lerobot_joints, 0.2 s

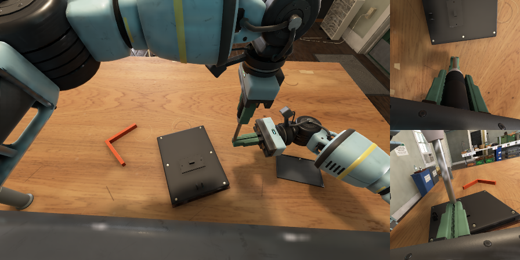R joints 66 46 -60 89 -33 63 -97, 453 -109 131, -18 98 -8, 98 18 0, 2. L joints 127 -3 -90 79 -79 92 -7, 452 -98 262, 0 1 -100, 100 1 0, 31. Torso joints 418. Base. Head 3 54. Camera 181 4 556, 59 3 -81, 5 -100 0
{"right_j1.pos": 66.0, "right_j2.pos": 45.8, "right_j3.pos": -59.7, "right_j4.pos": 89.2, "right_j5.pos": -33.3, "right_j6.pos": 62.9, "right_j7.pos": -97.2, "right_grip.pos": 2, "left_j1.pos": 126.6, "left_j2.pos": -3.5, "left_j3.pos": -89.6, "left_j4.pos": 79.3, "left_j5.pos": -79.1, "left_j6.pos": 92.2, "left_j7.pos": -6.7, "left_grip.pos": 28, "t1.pos": 417.9, "forward.pos": 0.0, "left.pos": 0.0, "turn_left.pos": 0.0, "pan.pos": 2.9, "tilt.pos": 53.9}

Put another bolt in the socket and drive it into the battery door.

{"right_j1.pos": 66.0, "right_j2.pos": 45.8, "right_j3.pos": -59.7, "right_j4.pos": 89.2, "right_j5.pos": -33.3, "right_j6.pos": 62.9, "right_j7.pos": -97.2, "right_grip.pos": 7, "left_j1.pos": 126.6, "left_j2.pos": -3.5, "left_j3.pos": -89.6, "left_j4.pos": 79.3, "left_j5.pos": -79.1, "left_j6.pos": 92.2, "left_j7.pos": -6.6, "left_grip.pos": 1, "t1.pos": 418.0, "forward.pos": 0.1, "left.pos": -0.1, "turn_left.pos": 0.0, "pan.pos": 2.9, "tilt.pos": 53.9}
